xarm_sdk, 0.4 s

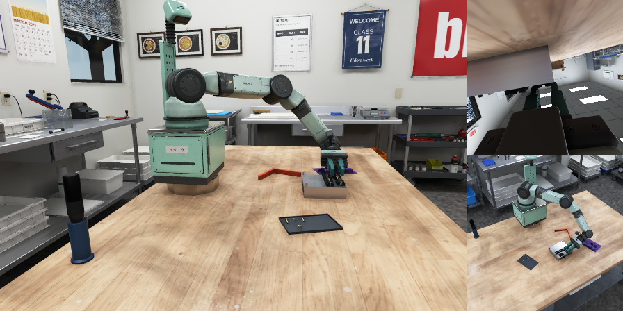R 526 53 69, 5 -96 -27, 100 5 1, 23. Camera 391 -1065 372, -21 95 -22, 98 21 -2
arm.set_servo_cartesian([526.0, 52.5, 69.1, 178.5, 74.6, 91.5])
arm.set_gripper_position(212)

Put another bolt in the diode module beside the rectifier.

arm.set_servo_cartesian([526.9, 51.7, 80.9, 179.1, 74.4, 92.0])
arm.set_gripper_position(111)
